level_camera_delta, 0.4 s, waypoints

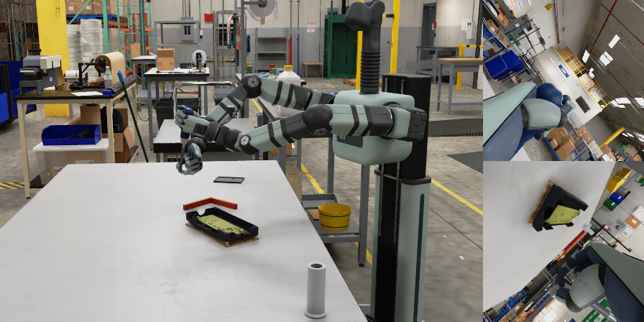R -202 435 1808, -71 31 -63, 70 25 -67, 0, tips 14 32 91, 16 42 92, 6 38 52, -9 36 47. L -205 235 1803, -71 -41 57, 59 9 80, 0, tips 30 -54 86, 17 -29 64, 5 -27 62, -7 -23 58. Base. Camera 589, 0 22 98, 100 1 0

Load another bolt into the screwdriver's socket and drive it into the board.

R501501499t501511494i502490493m500500500r500500500 L500500500500500500500t498491494i501493478m500490483r498486486 B500500500
